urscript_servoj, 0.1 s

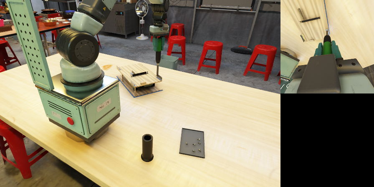R joints 16 35 13 97 -10 49 -56, 503 -91 250, 0 0 -100, 84 -54 0, 30. Camera -430 -567 579, 72 46 -51, 54 -84 -1
servoj([0.2856, 0.6148, 0.2324, 1.6895, -0.1809, 0.8551, -0.9827])
rq_move(174)

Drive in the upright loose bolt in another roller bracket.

servoj([0.2830, 0.6252, 0.2298, 1.6884, -0.1840, 0.8467, -0.9803])
rq_move(254)
